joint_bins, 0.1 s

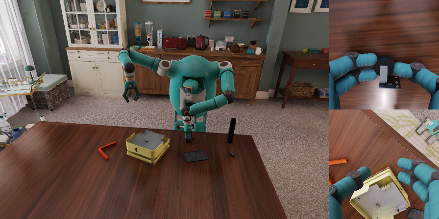R joints 64 112 -54 118 -72 83 76, 329 -441 272, 0 0 -100, -64 77 -1, 40, tips 0 -29 145, 12 28 147, -12 28 147. L joints 82 18 -89 83 -107 82 -103, 400 -8 2, 2 17 -99, -99 14 0, 19, tips 0 20 129, 12 -17 130, -12 -16 130. Torso joints 481. Base. Camera 1716 -66 922, -89 -9 -46, -10 99 1

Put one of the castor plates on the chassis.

128 128 128 128 128 128 128 81 128 128 128 128 128 128 128 128 128 128 128 128 128 128 128 128 8 128 128 128 128 128 128 128 128 128 128 128 128 128
